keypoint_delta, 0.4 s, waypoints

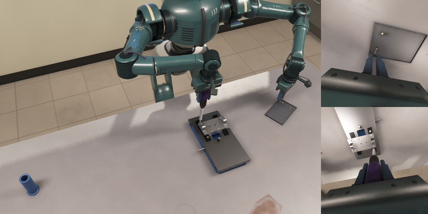R 174 874 823, -2 100 7, -93 0 -36, 34. L 597 1056 998, -1 100 0, -70 -1 -71, 11. Base. Camera 1091, 0 75 66, 100 0 0

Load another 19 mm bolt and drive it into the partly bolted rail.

R498508506468500484532500508 L501499500 B500500500
